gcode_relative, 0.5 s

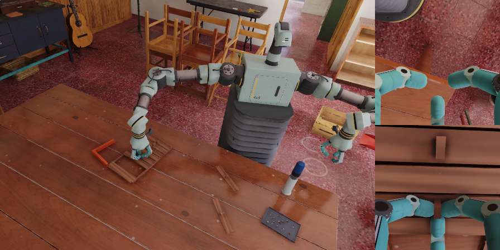R 364 -622 12, 0 2 -100, 86 52 0, 7, tips 0 -12 133, 10 6 133, -9 6 132. L 345 330 140, -3 2 -100, -50 87 3, 29, tips 0 23 133, 19 -12 133, -19 -11 133. Base. Camera 1251 -383 997, -77 -1 -64, -8 99 8

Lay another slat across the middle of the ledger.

T1 G91 G1 X0.4 Y0.2 Z-0.2 A0.0 B-0.2 C0.0 S16.9
T1 M100 (thumb) 0.0 -8.3 1.1
T1 M100 (index) 7.9 6.7 1.2
T1 M100 (middle) -5.0 3.1 -0.4
T2 G91 G1 X0.0 Y0.0 Z0.0 A0.0 B0.0 C0.0 S29.0
